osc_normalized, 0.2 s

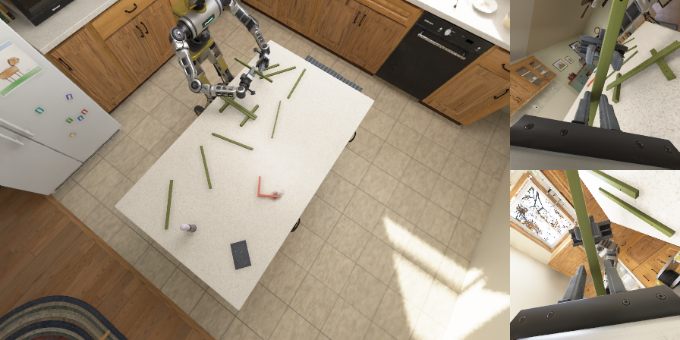R 470 -14 180, -29 95 -8, -45 -21 -87, 34. L 512 30 147, 43 -90 0, -45 -21 -87, 17. Base. Camera 1098 -901 1364, -15 26 -95, 80 59 4

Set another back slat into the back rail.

[-0.002, 0.003, -0.001, -0.002, 0.002, -0.012, 1.00, 0.000, 0.000, 0.000, 0.000, 0.000, 0.000, 1.00, 0.000, 0.000, 0.000]
